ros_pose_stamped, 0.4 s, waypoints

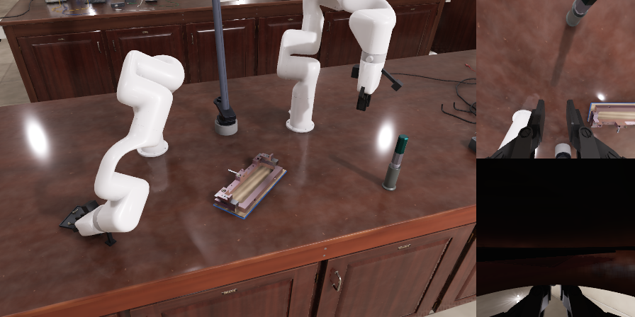R 447 -574 29, -67 -54 -51, 63 -78 0, 10. L 390 395 270, 0 0 -100, 65 -76 0, 30. Camera 1365 -340 839, -78 23 -58, 28 96 0
right_pose: {position: {x: 0.4468, y: -0.5745, z: 0.0295}, orientation: {x: 0.820, y: 0.290, z: -0.466, w: 0.164}}
right_gripper: {position: 0.0105}
left_pose: {position: {x: 0.3901, y: 0.3945, z: 0.2696}, orientation: {x: -0.938, y: -0.347, z: -0.001, w: 0.002}}
left_gripper: {position: 0.0303}

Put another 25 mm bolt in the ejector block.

right_pose: {position: {x: 0.4447, y: -0.5563, z: 0.0756}, orientation: {x: 0.820, y: 0.337, z: -0.429, w: 0.173}}
right_gripper: {position: 0.0000}
left_pose: {position: {x: 0.3901, y: 0.3944, z: 0.2696}, orientation: {x: -0.938, y: -0.347, z: -0.001, w: 0.002}}
